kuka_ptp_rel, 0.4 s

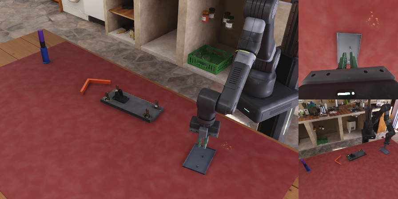R joints -28 47 88 -1 45 -13, 532 175 73, 0 -1 -100, -67 74 -1, 10. Torso joints 438. Base. Camera 1177 884 971, -40 -71 -59, -87 49 0

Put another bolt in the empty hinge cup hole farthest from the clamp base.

PTP_REL {A1 -0.87, A2 2.02, A3 0.24, A4 0.41, A5 -2.48, A6 -1.83}
